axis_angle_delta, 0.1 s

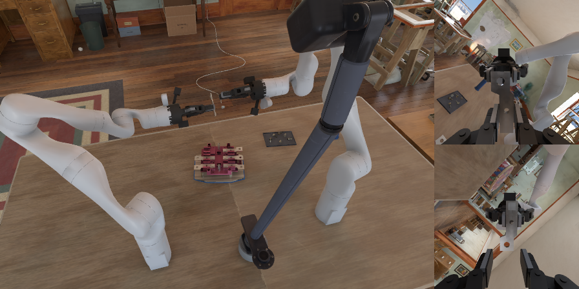R 450 -26 353, 0 100 0, -71 0 71, 37. L 417 55 331, 0 -100 0, -70 0 71, 19. Camera -408 223 989, 68 -17 -71, -25 -97 -1

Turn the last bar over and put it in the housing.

right position: 0.0 0.1 0.0
left position: 0.0 0.0 0.0; gripper: 1.4
